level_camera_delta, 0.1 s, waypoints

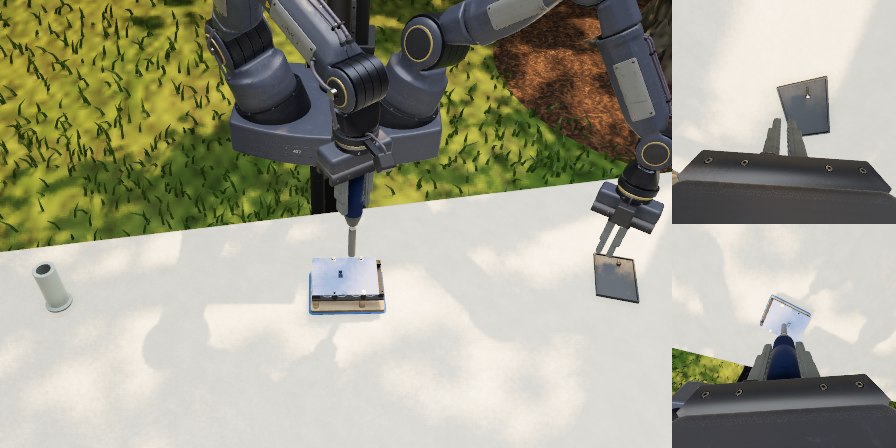R 31 680 758, 0 100 1, -85 0 -53, 32. L 526 861 828, -15 98 -16, 83 4 -55, 9. Base. Camera 920, 0 69 72, 100 0 0

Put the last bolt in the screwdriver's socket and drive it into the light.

R500499501500499500468 L499514495497464504501 B500499500
